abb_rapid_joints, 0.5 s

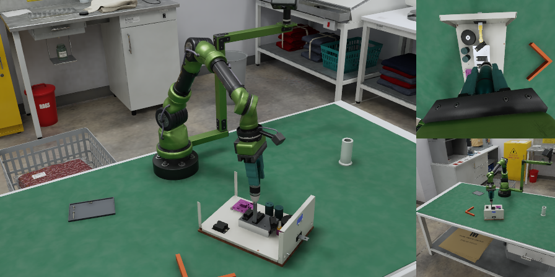R joints -22 26 -26 85 -5 78 115, 478 44 200, 11 8 -99, 58 -81 0, 30. Camera 1417 -569 905, -79 40 -46, 47 88 -4
MoveAbsJ [-21.9,25.7,-25.6,84.6,-5.3,78.3,115.4], vmax, fine, tool0;
g_MoveTo 30.1;

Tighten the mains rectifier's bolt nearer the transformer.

MoveAbsJ [-21.9,26.0,-25.5,85.4,-4.7,77.1,115.6], vmax, fine, tool0;
g_MoveTo 0.1;
